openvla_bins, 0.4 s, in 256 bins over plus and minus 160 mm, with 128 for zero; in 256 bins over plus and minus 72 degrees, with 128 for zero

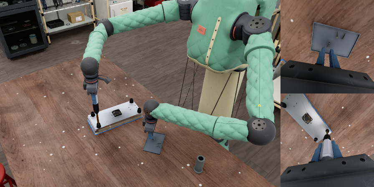R -242 32 1276, 0 79 62, 7 62 -78, 29. L 60 237 1354, 1 78 62, -28 60 -75, 15. Base. Camera 1061, 0 -78 -62

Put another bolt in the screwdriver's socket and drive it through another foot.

128 132 131 128 128 128 44 128 128 128 128 128 128 35 128 128 128
